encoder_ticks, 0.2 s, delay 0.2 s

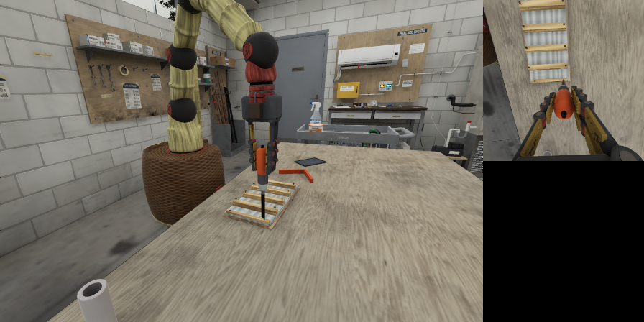R joints 30 17 15 98 1 50 64, 523 -285 957, 1 0 -100, 100 -8 1, 34. Torso joints 152. Base. Camera 712 -817 1141, -41 86 -29, 91 42 -3
2393,2239,2218,3158,2054,2621,2774,34,152,0,0,2048

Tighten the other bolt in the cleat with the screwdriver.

2389,2240,2220,3160,2054,2617,2777,0,153,0,0,2048
